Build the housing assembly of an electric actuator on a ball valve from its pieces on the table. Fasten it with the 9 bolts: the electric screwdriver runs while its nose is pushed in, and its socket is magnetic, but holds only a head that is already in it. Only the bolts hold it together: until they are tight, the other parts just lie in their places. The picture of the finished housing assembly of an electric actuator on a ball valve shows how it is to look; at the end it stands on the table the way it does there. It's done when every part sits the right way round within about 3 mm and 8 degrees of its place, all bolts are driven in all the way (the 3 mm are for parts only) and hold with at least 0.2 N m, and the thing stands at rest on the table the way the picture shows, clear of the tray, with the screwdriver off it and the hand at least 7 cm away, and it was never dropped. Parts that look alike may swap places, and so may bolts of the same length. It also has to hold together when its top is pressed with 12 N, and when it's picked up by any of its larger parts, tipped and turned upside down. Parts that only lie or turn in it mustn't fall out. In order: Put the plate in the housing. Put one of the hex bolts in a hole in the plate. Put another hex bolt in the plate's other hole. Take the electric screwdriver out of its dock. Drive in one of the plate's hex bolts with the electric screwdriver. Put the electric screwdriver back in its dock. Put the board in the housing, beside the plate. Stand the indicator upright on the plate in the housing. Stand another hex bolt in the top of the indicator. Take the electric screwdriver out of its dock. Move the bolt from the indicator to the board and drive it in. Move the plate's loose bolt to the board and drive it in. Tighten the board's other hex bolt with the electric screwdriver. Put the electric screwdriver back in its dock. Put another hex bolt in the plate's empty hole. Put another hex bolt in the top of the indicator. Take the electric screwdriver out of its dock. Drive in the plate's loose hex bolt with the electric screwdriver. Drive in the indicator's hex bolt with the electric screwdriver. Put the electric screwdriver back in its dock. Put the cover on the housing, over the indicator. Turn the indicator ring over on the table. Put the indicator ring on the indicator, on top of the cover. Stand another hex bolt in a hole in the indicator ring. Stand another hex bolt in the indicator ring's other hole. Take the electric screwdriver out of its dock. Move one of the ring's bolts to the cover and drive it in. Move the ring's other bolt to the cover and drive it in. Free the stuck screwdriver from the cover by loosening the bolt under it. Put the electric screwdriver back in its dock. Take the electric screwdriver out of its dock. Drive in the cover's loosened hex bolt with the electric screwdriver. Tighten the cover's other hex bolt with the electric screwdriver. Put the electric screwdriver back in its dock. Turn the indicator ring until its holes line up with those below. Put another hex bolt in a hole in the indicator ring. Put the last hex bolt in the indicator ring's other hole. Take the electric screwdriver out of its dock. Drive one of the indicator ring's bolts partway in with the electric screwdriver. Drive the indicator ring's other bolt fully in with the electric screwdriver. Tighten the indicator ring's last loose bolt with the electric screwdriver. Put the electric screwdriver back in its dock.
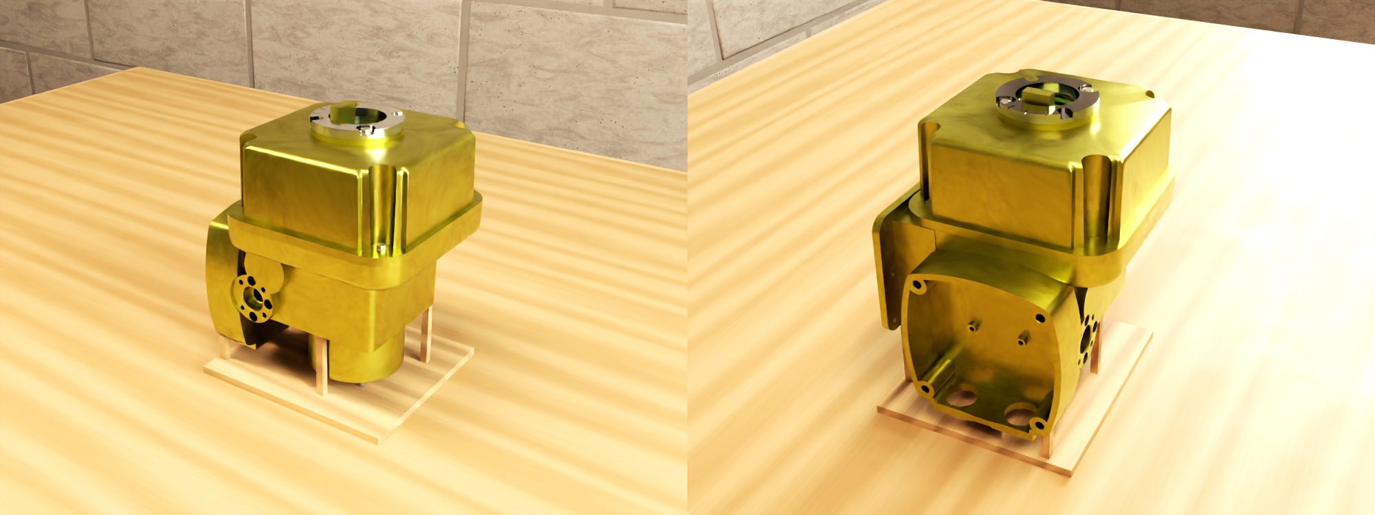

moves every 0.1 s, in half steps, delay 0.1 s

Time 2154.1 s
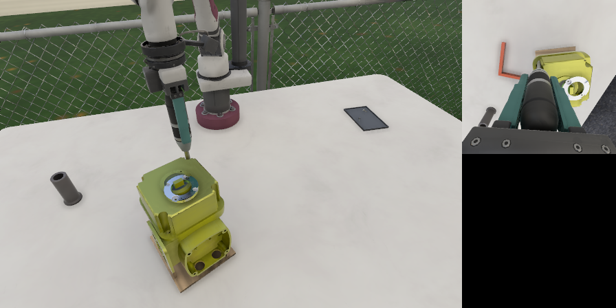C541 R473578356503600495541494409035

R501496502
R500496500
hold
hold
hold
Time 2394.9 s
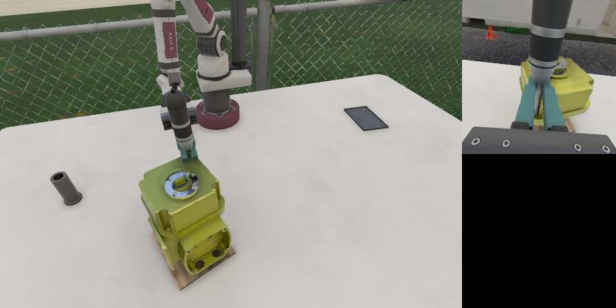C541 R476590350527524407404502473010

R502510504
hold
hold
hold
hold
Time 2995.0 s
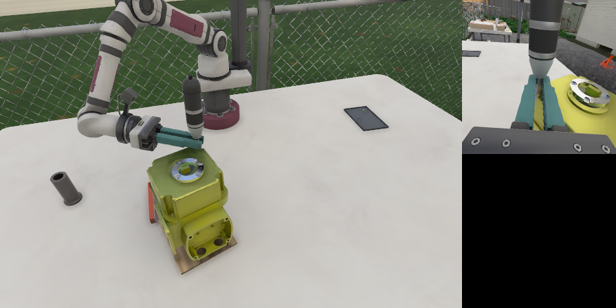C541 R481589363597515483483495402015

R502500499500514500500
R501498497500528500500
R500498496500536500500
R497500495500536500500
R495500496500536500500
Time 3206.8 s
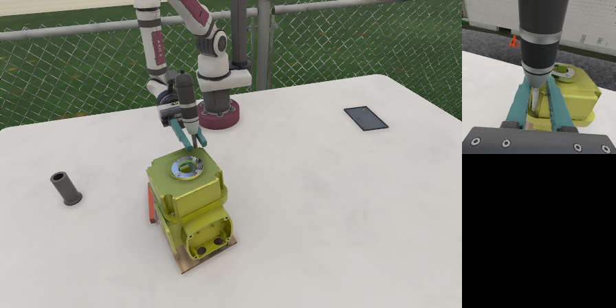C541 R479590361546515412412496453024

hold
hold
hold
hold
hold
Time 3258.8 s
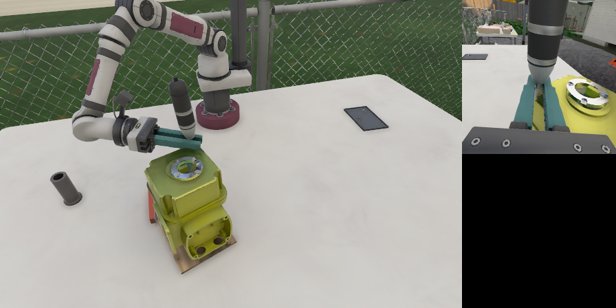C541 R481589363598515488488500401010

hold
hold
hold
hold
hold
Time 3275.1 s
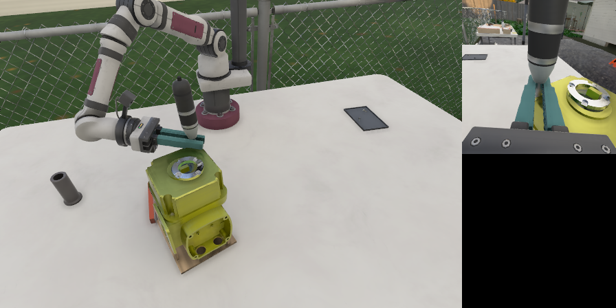C541 R482589363598515488488500401010

hold
hold
hold
hold
hold
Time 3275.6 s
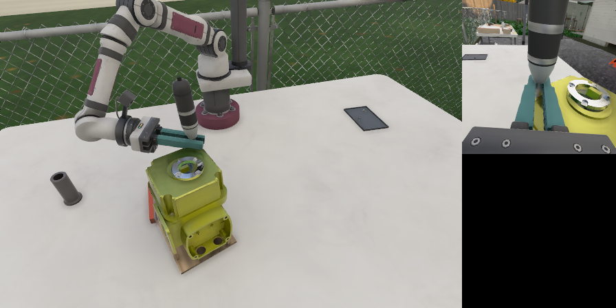C541 R482589363598515488488500401010

hold
hold
hold
hold
hold
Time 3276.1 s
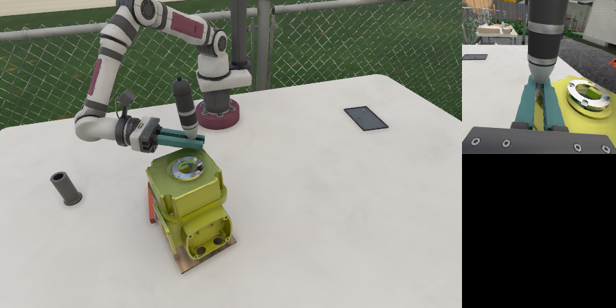C541 R482589363598515488488500401010

hold
hold
hold
hold
hold
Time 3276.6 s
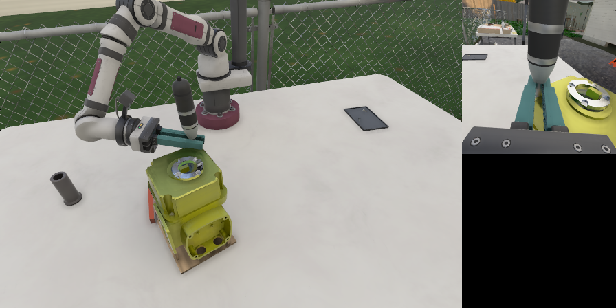C541 R482589363598515488488500401010

hold
hold
hold
hold
hold
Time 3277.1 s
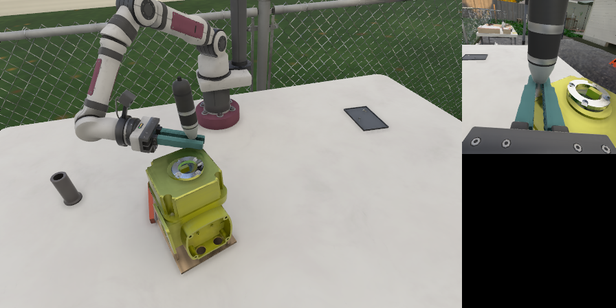C541 R482589363598515488488500401010

hold
hold
hold
hold
hold
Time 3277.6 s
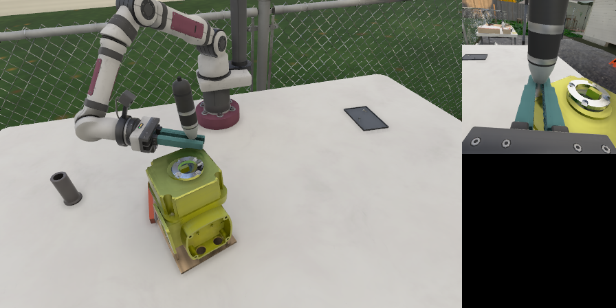C541 R482589363598515488488500401010

R498500501
hold
R498502501
hold
R499504503
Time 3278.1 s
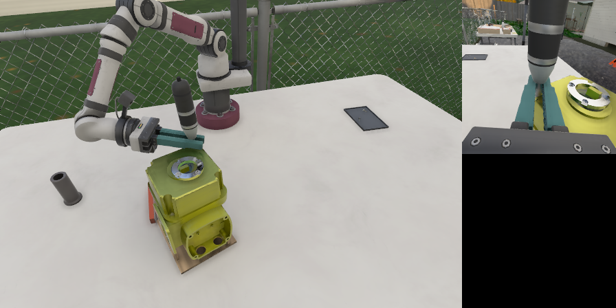C541 R482589363598515488488500401010

hold
hold
R501506502
hold
hold
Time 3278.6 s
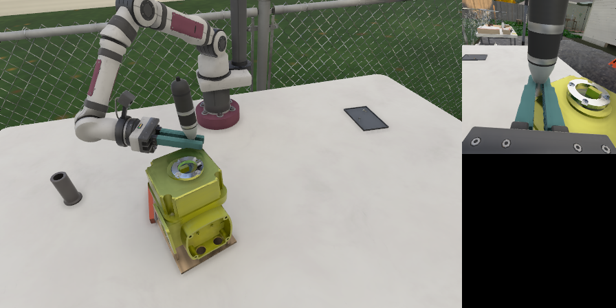C541 R482589363598514488488500401010

hold
hold
hold
hold
hold
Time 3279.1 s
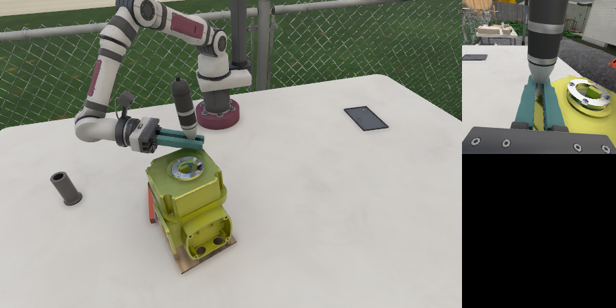C541 R482589363598514488488500401010

hold
hold
hold
hold
hold
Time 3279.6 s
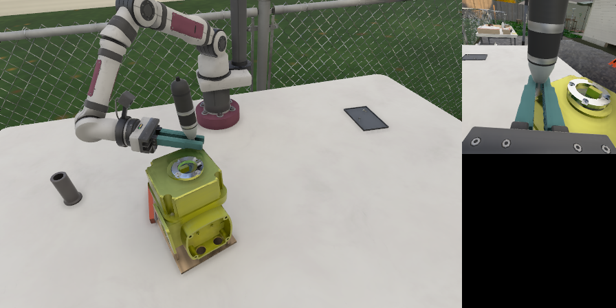C541 R482589363598514488488500401010

hold
hold
hold
hold
hold
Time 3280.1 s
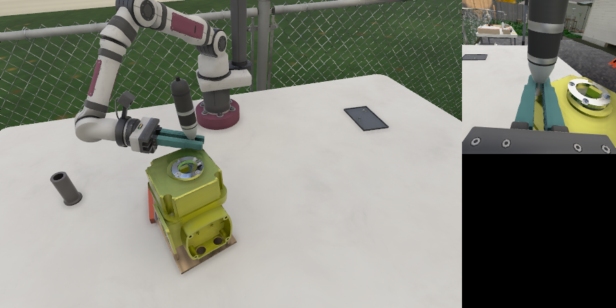C541 R482589363598514488488500401010

R500504500501508502500
R499504498503520501500
R499504498503528501500
R499502498501532502500
R496502497501530502500
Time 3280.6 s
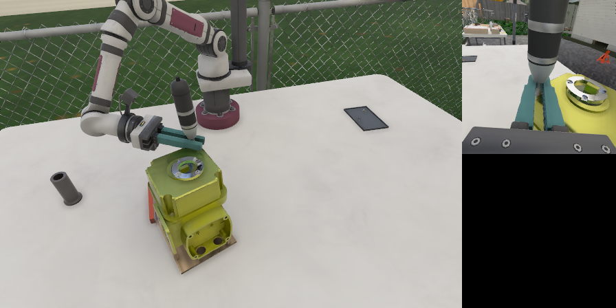C541 R482589362595515473473500404010

R496502497502530499500
R496502497502530499500
R498500496502532499500
R498500496502530499500
R497500499502530499500
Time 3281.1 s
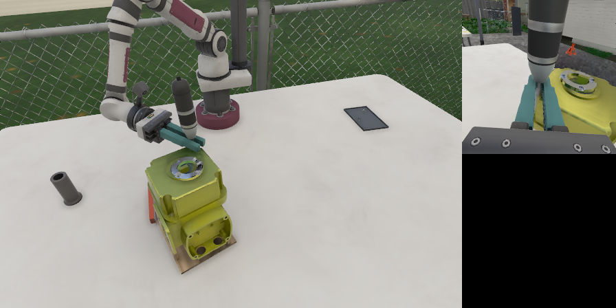C541 R481590361583514446446500416010

R497500499503530501500
R496500497503530501500
R496500497502530499500
R496500497500532500500
R495500498500532500500
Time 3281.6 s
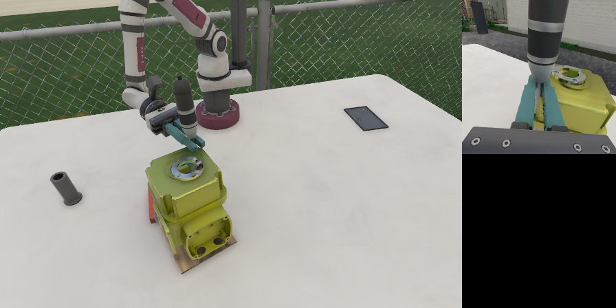C541 R480590360565515425424500435010

R495500498502530499500
R495500498502530499500
R495500498502530499500
R496500500502522499500
R498500501500510500500
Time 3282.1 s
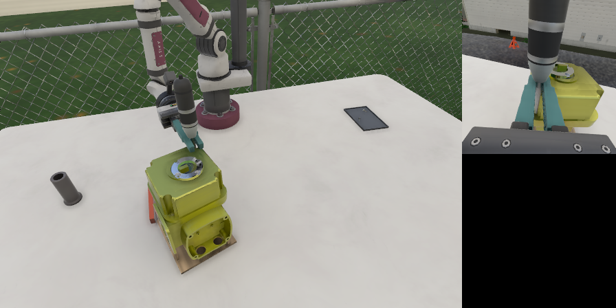C541 R478590360541515410409500459009

hold
hold
hold
R500500500502500499500
hold
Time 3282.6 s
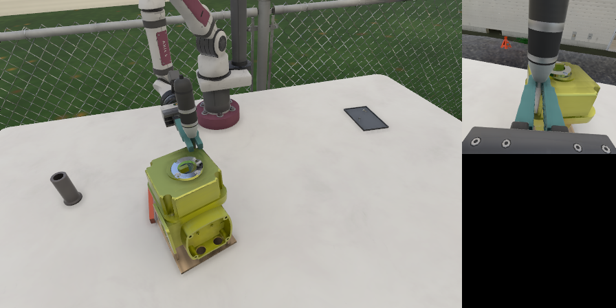C541 R478590360539515409408500461009

hold
hold
hold
hold
hold
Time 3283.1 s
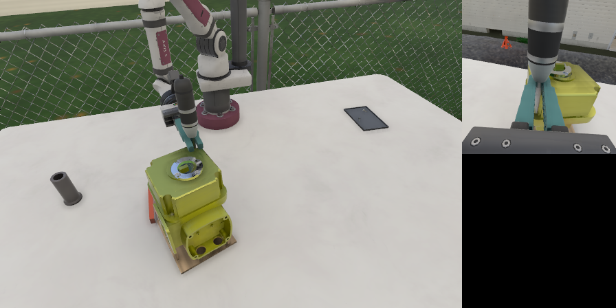C541 R478590360538515409408500461009

hold
hold
hold
hold
hold
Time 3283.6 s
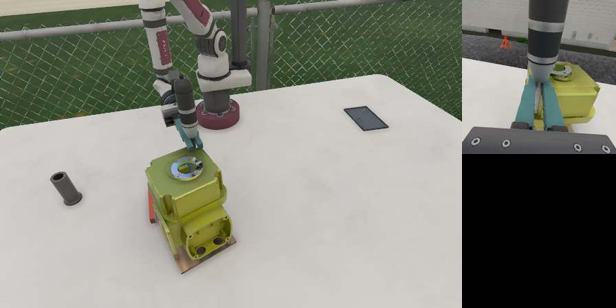C541 R478590360538515409408500461009

hold
hold
hold
hold
hold
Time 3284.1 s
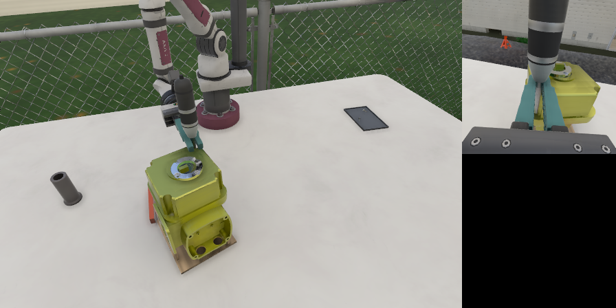C541 R478590360538515409408500461009

hold
hold
hold
hold
hold
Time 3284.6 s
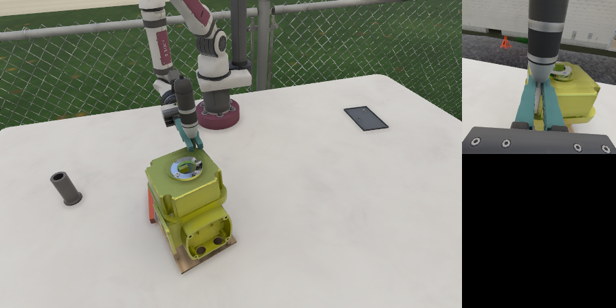C541 R478590360539515409408500461009

hold
hold
hold
hold
hold
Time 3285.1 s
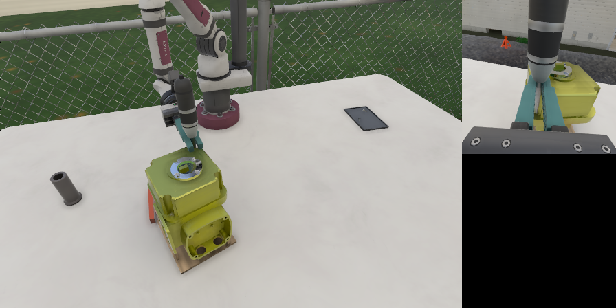C541 R478590360538515409408500461009

hold
hold
hold
hold
hold
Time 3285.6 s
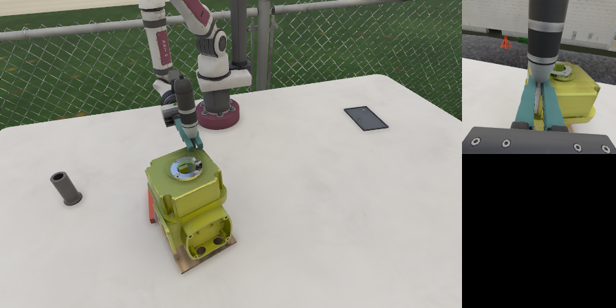C541 R478590359538515409408500461009

hold
hold
hold
hold
hold
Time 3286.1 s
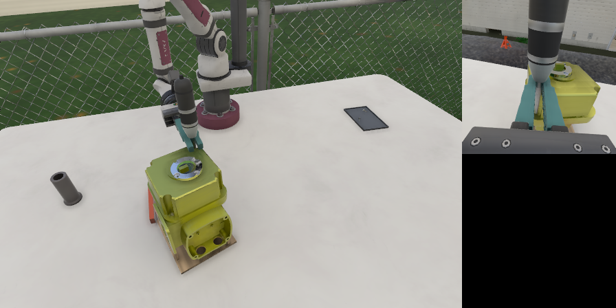C541 R478590359538515409408500461009

hold
hold
hold
hold
hold
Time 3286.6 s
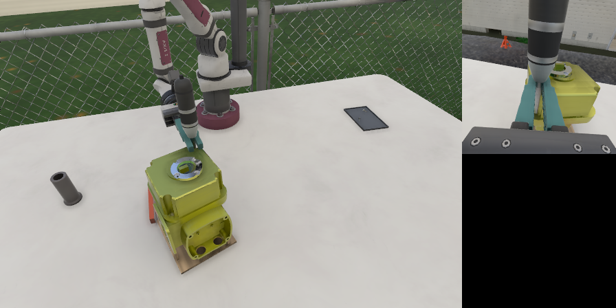C541 R478590360539515409408500461009

hold
hold
hold
hold
hold
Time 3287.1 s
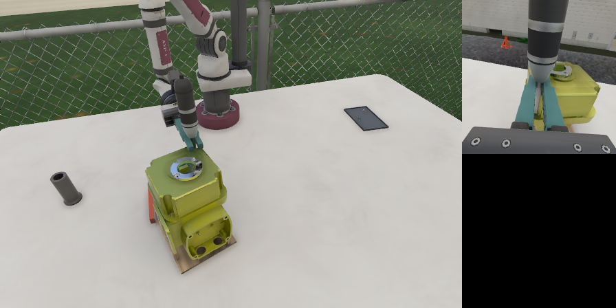C541 R478590360539515409408500461009

hold
hold
hold
hold
hold
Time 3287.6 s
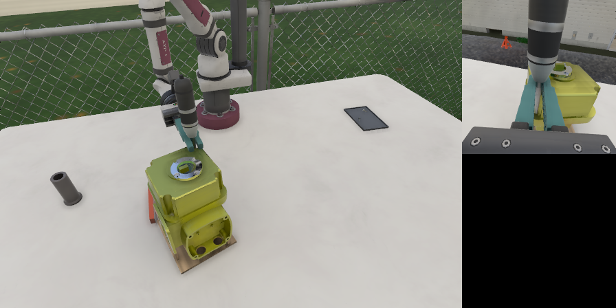C541 R478590360539515409408500461009

hold
R500498500
R502498499499500503500
R503498501498500505500
R504498503497500506500
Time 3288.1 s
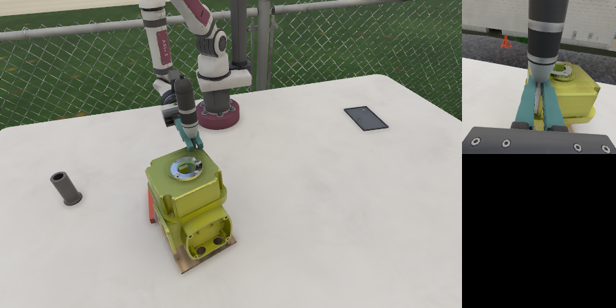C541 R478590359538515409408499461009

R505498502497500506500
R504500503
hold
R501502502
hold
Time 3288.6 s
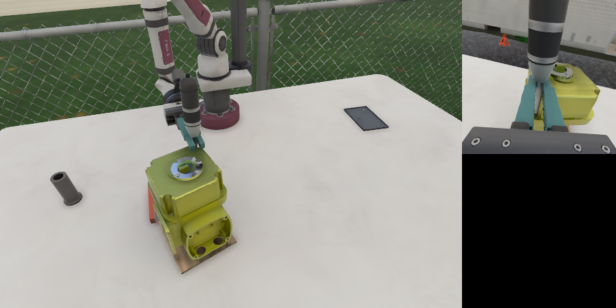C541 R479590360538515409408495461009

hold
hold
R501502502
hold
R500502500
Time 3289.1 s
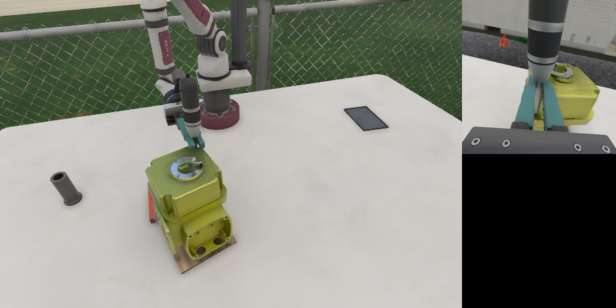C541 R479590360538515408408495461009

hold
R501502497
hold
R504502498
R503502501
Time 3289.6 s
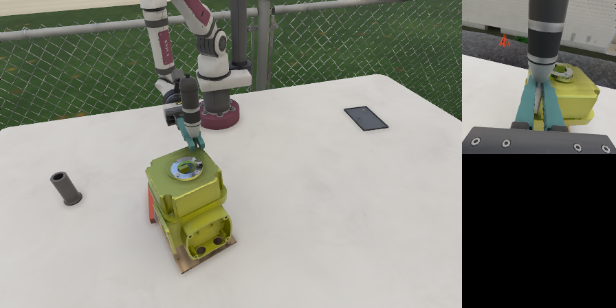C541 R479590360538515409408495461009

hold
R501502502
hold
R498502501
R500502500
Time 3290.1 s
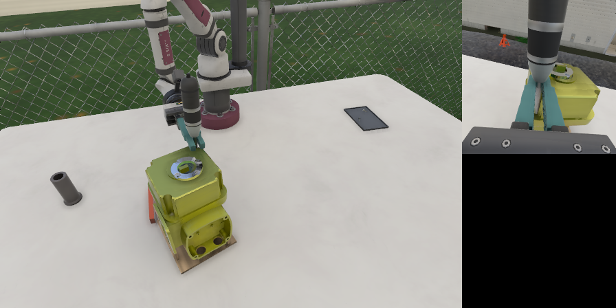C541 R479590360538515409408494461009

hold
R501502502
hold
hold
hold
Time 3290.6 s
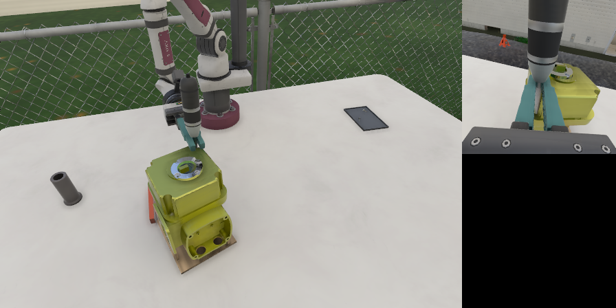C541 R479590360538515408408494461009

hold
hold
hold
hold
hold
